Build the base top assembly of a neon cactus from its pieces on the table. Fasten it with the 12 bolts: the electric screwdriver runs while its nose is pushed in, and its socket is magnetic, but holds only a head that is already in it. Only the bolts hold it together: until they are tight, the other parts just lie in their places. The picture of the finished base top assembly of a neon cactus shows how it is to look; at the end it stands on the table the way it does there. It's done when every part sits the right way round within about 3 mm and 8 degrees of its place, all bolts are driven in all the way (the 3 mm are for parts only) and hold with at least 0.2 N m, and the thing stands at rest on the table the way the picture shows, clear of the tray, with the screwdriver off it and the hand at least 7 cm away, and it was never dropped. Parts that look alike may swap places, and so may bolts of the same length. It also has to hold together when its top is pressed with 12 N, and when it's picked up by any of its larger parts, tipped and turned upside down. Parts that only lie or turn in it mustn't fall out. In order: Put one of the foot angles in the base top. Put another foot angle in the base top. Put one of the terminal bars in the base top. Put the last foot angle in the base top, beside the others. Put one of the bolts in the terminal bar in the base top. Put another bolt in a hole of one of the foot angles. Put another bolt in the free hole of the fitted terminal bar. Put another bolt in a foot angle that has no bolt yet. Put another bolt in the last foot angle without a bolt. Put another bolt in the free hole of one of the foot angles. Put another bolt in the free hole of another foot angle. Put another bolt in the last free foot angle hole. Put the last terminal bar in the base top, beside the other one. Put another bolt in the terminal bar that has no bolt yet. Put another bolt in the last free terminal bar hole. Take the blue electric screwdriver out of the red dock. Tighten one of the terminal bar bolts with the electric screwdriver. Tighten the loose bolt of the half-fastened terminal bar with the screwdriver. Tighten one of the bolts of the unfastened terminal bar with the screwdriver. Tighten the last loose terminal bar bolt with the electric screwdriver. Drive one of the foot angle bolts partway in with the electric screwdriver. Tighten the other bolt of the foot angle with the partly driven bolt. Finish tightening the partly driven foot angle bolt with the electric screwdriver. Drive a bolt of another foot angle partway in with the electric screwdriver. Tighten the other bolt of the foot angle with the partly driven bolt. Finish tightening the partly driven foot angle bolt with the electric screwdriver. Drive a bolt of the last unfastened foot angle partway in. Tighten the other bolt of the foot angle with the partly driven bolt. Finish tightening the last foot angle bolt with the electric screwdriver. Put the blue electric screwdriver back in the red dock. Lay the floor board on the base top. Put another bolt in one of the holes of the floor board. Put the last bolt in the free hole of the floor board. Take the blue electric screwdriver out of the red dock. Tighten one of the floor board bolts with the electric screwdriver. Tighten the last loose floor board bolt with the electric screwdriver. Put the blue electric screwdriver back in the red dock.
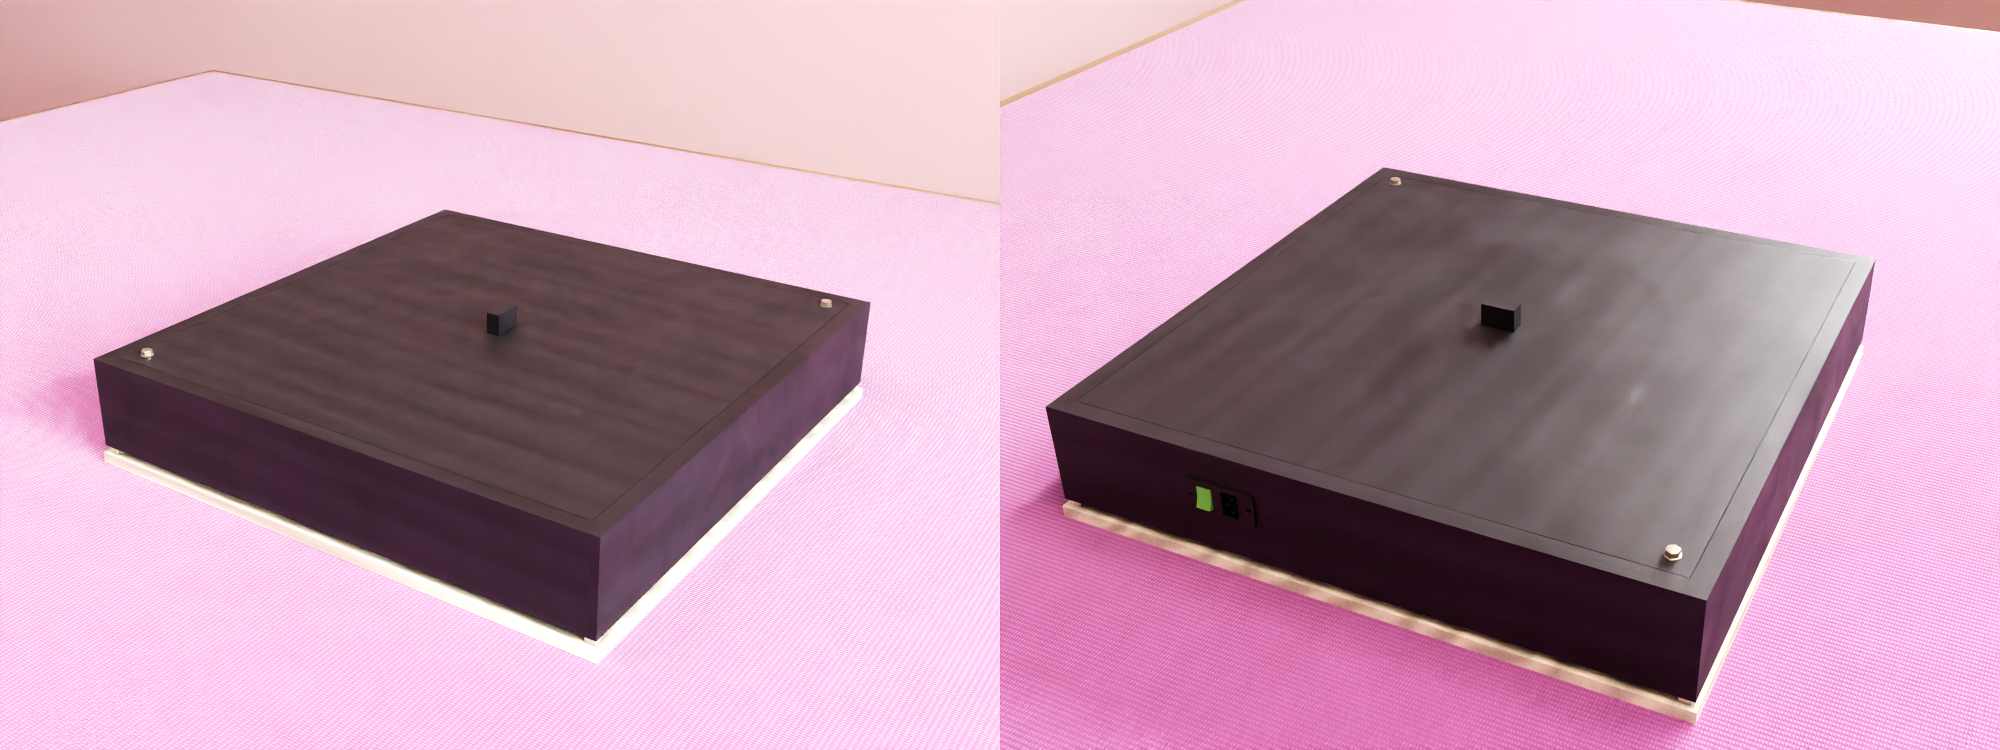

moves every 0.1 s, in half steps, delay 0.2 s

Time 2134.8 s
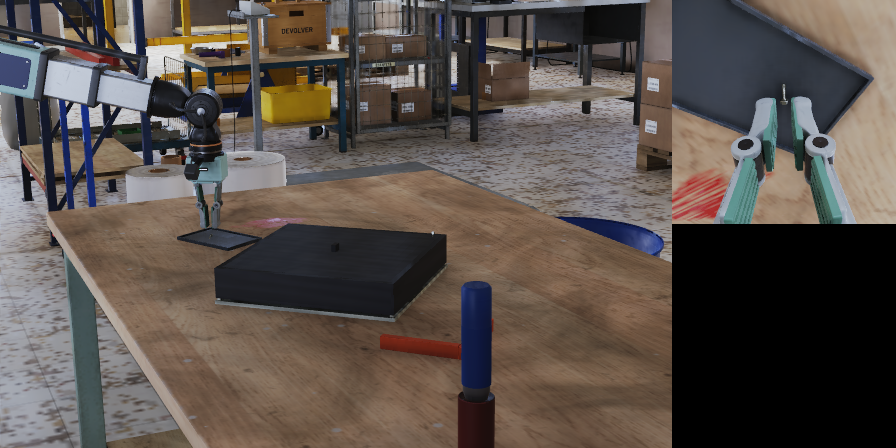C514 R434635798500600501401500517011e409572798

R500500500
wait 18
R500496500
R500494500497500501500
R500492500495500502500
R502494501490500501500
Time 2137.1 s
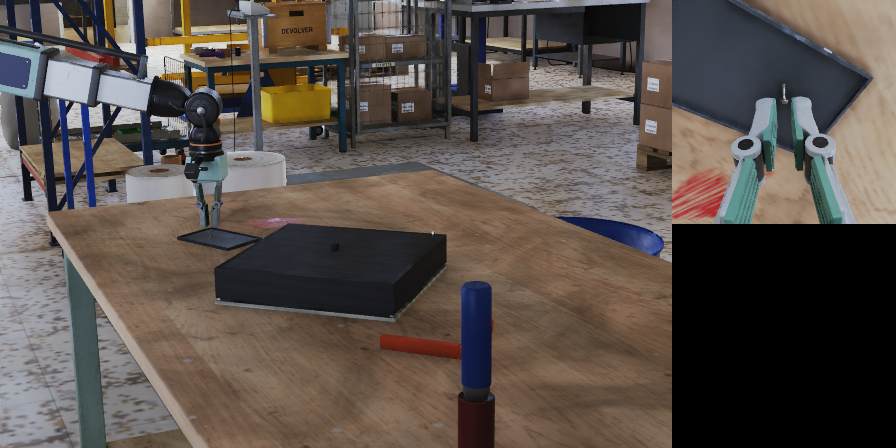C514 R434635798500600501401500517011e409572798

R502494501485500503500
R500496500477500503500
R500496500469500506500
R499498502461502508500
